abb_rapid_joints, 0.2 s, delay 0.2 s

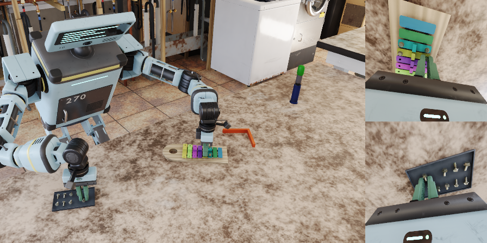R joints 95 39 -61 93 -111 101 77, 554 -236 16, 0 0 -100, -49 -87 0, 9. L joints 108 34 -70 68 74 -95 79, 639 285 39, 0 0 -100, 75 -66 0, 7. Torso joints 322. Base. Camera 1482 -535 915, -66 54 -53, 62 78 3
T_ROB_R: MoveAbsJ [94.6,38.7,-61.4,93.3,-111.0,100.5,76.6], vmax, fine, tool0;
T_ROB_R: g_MoveTo 9.2;
T_ROB_L: MoveAbsJ [107.5,34.3,-70.5,67.9,74.4,-95.3,79.1], vmax, fine, tool0;
T_ROB_L: g_MoveTo 7.1;
Set_torso [321.9];
Set_base [0.0,0.0,0.0];

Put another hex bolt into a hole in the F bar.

T_ROB_R: MoveAbsJ [94.7,38.7,-61.4,93.3,-111.0,100.5,76.2], vmax, fine, tool0;
T_ROB_R: g_MoveTo 0.0;
T_ROB_L: MoveAbsJ [107.2,34.4,-70.5,68.3,74.3,-95.2,79.5], vmax, fine, tool0;
T_ROB_L: g_MoveTo 0.1;
Set_base [0.0,0.1,0.0];
